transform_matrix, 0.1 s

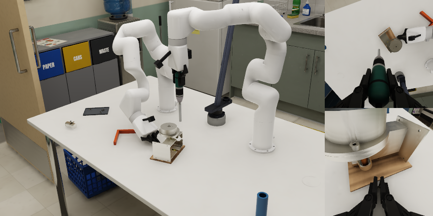R 405 -54 26, 2 85 -53, 100 -2 0, 6. L 403 120 402, 0 0 -100, -26 -96 0, 33. Camera 1446 1161 953, -61 -67 -42, -73 69 -5
right matrix: 0.012 1.000 0.022 0.405 0.526 -0.025 0.850 -0.054 0.850 0.001 -0.526 0.026; gripper: 0.006
left matrix: 0.965 -0.263 -0.004 0.403 -0.263 -0.965 0.005 0.120 -0.005 -0.004 -1.000 0.402; gripper: 0.033

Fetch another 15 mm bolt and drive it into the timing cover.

right matrix: 0.014 1.000 0.022 0.407 0.528 -0.026 0.849 -0.062 0.849 0.000 -0.528 0.029; gripper: 0.000
left matrix: 0.965 -0.263 -0.003 0.403 -0.263 -0.965 0.004 0.120 -0.004 -0.003 -1.000 0.404; gripper: 0.000
